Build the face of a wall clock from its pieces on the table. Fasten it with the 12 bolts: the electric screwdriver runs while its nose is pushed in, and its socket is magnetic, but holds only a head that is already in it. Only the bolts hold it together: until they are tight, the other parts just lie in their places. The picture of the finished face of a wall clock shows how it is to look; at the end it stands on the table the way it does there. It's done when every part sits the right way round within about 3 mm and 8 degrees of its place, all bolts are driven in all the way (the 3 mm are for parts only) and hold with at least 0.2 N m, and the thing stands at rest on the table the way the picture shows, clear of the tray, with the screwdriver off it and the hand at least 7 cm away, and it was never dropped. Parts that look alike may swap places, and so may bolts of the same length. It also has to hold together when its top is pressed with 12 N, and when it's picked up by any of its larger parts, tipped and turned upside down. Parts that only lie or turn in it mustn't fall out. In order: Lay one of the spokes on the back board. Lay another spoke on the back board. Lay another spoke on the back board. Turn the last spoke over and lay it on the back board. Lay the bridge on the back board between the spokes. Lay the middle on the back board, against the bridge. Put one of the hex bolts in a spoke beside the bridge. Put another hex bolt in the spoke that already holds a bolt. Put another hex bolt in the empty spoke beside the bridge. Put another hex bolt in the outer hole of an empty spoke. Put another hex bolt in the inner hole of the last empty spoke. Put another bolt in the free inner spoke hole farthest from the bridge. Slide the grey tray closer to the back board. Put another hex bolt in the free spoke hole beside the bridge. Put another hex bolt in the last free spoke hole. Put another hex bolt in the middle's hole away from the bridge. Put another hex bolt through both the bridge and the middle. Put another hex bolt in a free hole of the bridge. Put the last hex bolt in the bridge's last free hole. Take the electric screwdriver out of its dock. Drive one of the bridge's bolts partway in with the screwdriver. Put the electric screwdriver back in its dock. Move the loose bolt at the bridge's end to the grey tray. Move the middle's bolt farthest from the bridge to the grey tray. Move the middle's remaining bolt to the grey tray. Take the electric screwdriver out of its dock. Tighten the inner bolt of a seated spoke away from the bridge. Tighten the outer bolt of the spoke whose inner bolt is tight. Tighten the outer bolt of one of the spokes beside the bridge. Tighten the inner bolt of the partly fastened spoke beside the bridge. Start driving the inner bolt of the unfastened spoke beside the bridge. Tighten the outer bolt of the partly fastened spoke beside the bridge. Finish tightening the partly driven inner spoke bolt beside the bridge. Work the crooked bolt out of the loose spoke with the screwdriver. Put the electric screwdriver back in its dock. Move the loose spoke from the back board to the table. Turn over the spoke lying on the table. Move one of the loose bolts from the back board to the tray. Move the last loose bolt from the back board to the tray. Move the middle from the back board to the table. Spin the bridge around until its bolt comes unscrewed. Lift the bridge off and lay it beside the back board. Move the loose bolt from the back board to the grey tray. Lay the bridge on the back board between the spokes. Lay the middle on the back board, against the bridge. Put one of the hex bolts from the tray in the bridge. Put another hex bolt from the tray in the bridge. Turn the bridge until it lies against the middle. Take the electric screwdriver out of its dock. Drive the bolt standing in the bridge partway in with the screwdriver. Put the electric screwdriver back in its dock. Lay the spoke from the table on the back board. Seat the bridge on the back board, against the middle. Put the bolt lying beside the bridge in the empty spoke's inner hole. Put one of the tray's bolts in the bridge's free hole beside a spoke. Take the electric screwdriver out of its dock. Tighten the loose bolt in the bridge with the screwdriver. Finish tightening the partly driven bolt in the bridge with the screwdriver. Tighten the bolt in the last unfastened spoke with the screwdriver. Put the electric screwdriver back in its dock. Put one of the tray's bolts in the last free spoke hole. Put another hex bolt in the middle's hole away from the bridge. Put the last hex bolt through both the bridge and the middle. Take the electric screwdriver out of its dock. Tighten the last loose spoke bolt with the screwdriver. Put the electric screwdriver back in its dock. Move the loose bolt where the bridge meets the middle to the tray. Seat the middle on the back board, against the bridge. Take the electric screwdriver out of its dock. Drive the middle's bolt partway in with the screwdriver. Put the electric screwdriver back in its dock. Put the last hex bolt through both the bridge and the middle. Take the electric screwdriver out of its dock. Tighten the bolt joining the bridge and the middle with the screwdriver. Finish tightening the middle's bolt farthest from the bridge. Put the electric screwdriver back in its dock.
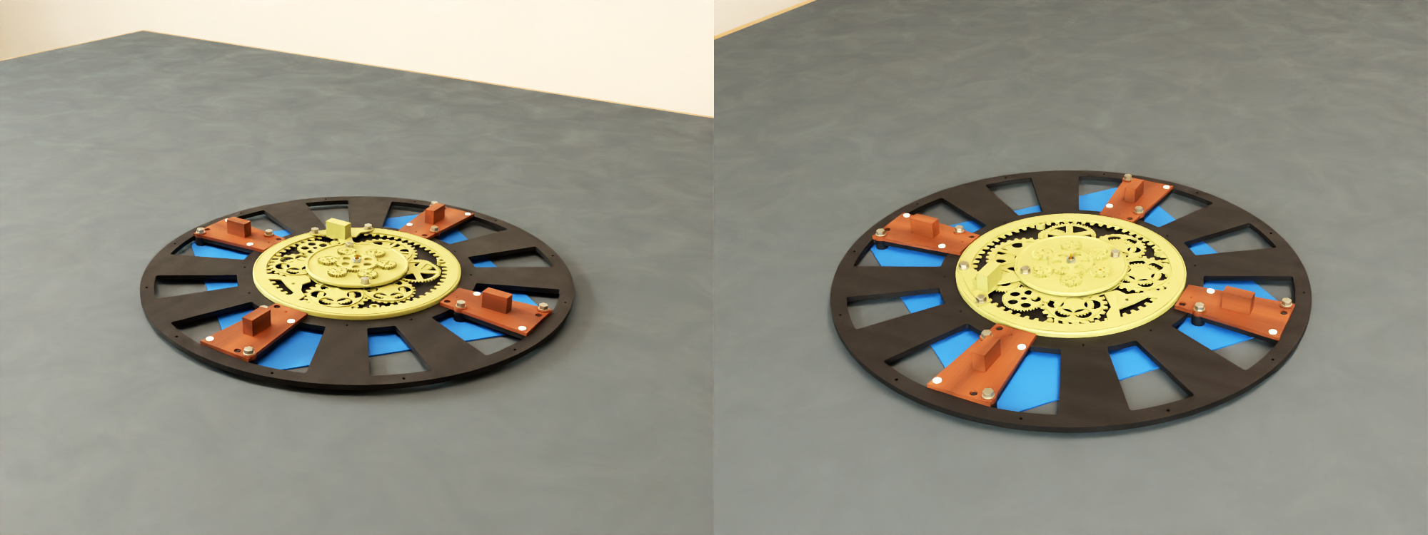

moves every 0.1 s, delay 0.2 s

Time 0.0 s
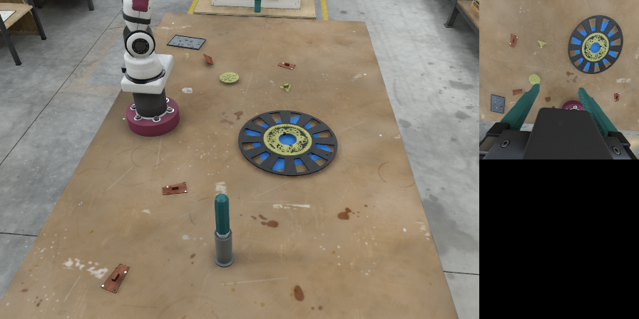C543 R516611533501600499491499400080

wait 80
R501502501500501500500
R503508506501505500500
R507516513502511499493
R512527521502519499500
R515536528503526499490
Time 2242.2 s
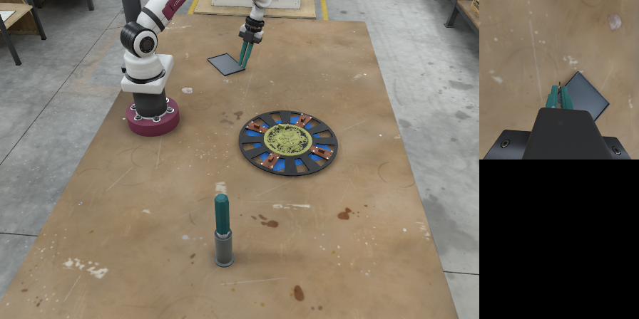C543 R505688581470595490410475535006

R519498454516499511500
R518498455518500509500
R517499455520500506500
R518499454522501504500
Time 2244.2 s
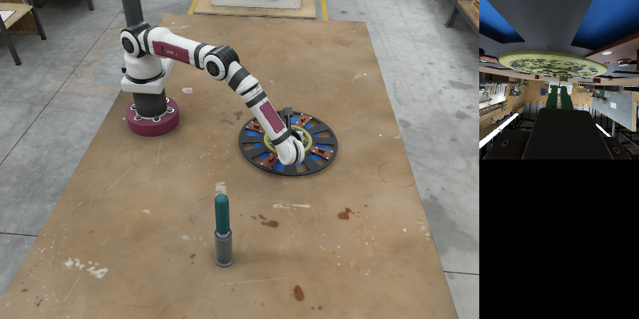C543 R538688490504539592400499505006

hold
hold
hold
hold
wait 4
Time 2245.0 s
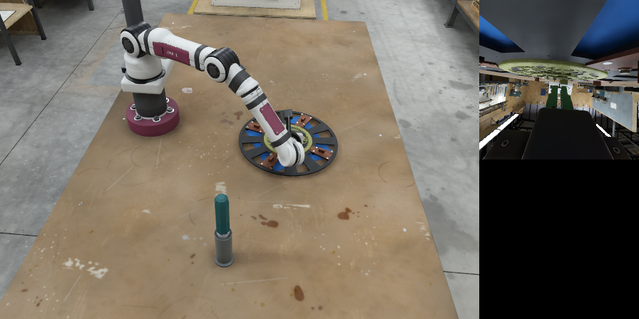C543 R538689490504539592400499505006

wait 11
R500501500499501500500
R501503499498501500500
R501503498
hold
hold
hold
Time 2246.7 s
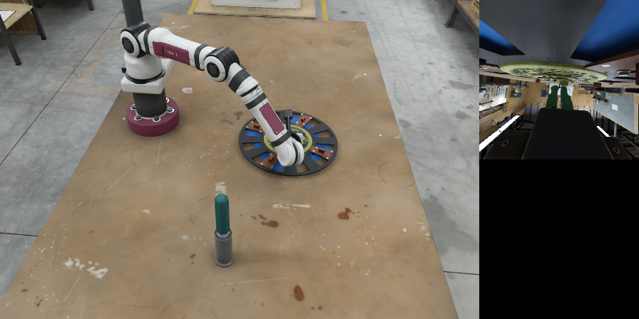C543 R538690490505541591400499506006

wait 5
R500501500
R500503500
R500504500
R500504500
R500503500
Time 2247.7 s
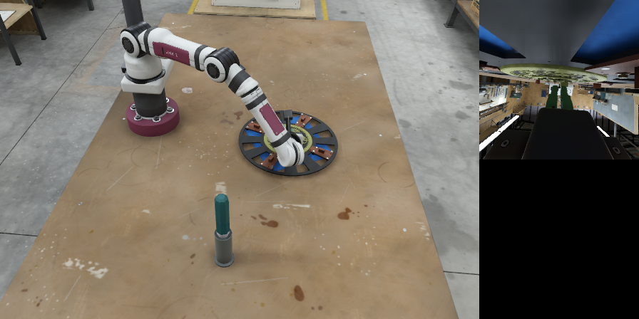C543 R538691490505541591400499506006

R500502500
hold
R500501500
hold
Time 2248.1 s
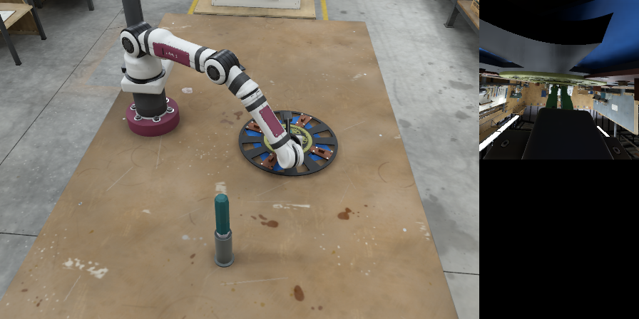C543 R538692490505541591400499506006

R500501500
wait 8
R500501500499500500509
hold
hold
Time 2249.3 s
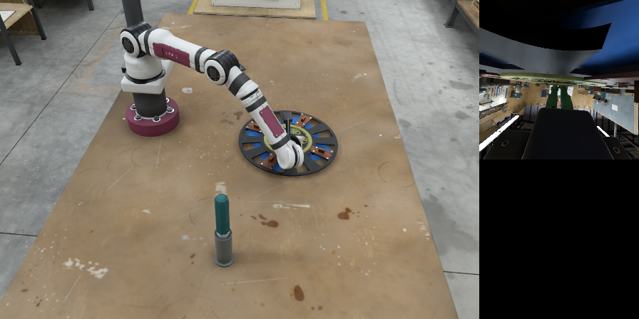C543 R538692490505541591400499506006

hold
R500500500500500500514
R500500500500500500504
R500500500500500500497
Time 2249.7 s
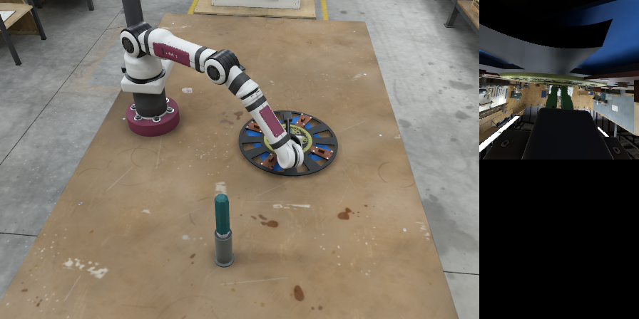C543 R538693490505542591400499506014

R500500500500500500497
hold
hold
R500499500
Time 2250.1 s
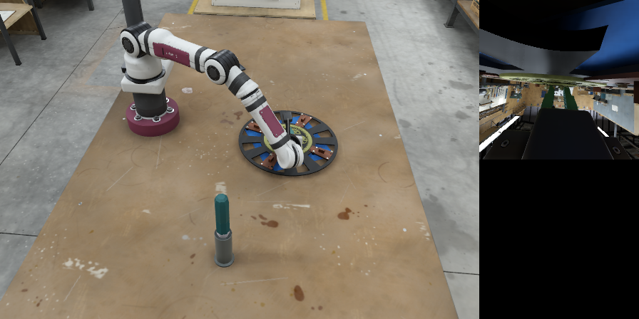C543 R538693490505541591400499506017

R500497500500500500497
R500494500
R500492500
R500491500
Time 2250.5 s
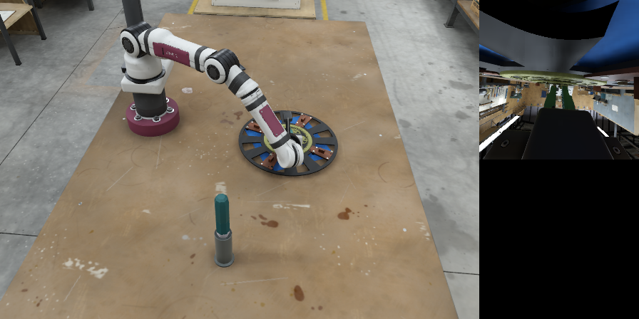C543 R538692490505541591400499506011

R500491500
R500492500
hold
R500498500500500500515
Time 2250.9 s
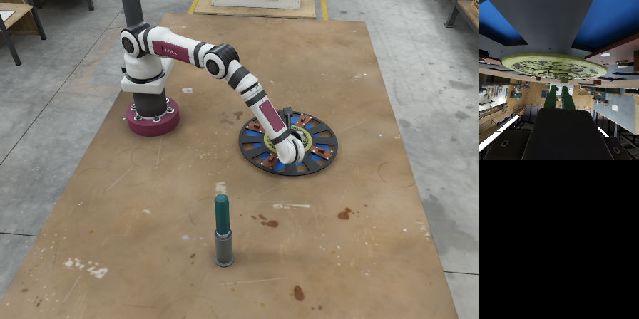C543 R538689490505542591400499506011

hold
hold
hold
hold
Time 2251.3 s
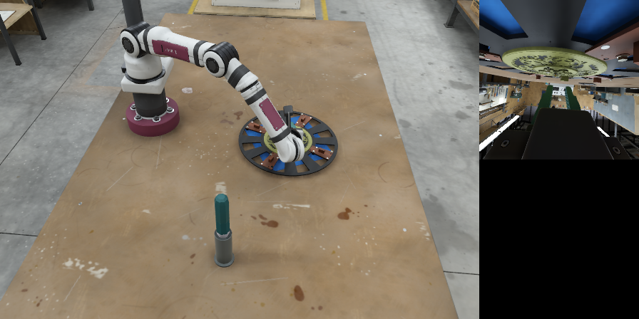C543 R538687490505542591400499506025

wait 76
R499497498499500500500
R497493494498500500500
R492488482493500500500
R487484469488500501507
R482482459483500502500
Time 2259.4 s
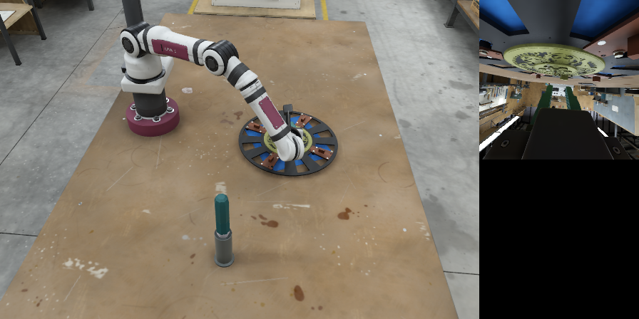C543 R537686489505543590400499506026

R480481455481500502500
R478480452480499502500
R478480451479499503507
R478480451479500503500
